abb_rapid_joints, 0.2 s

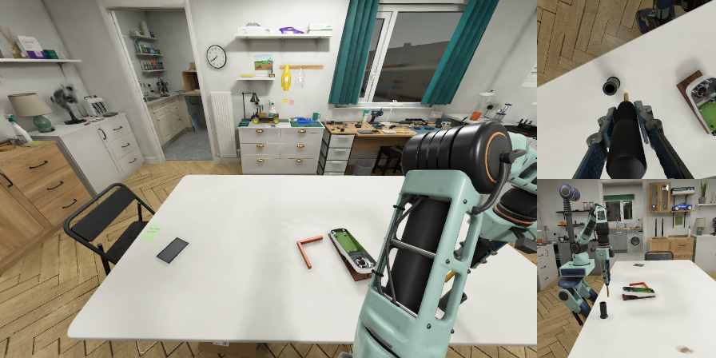R joints 24 39 -49 86 31 69 112, 336 -449 231, 1 0 -100, 17 99 0, 30. Torso joints 328. Base. Head 1 33. Camera 9 136 725, 84 1 -54, 1 -100 0
MoveAbsJ [24.1,39.0,-48.7,85.8,31.2,68.7,111.8], vmax, fine, tool0;
g_MoveTo 29.9;
Set_torso [327.9];
Set_base [0.0,0.0,0.0];
Set_head [0.9,32.9];

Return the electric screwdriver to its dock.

MoveAbsJ [28.5,40.7,-48.9,83.0,32.2,70.2,111.3], vmax, fine, tool0;
g_MoveTo 15.0;
Set_head [0.9,32.8];
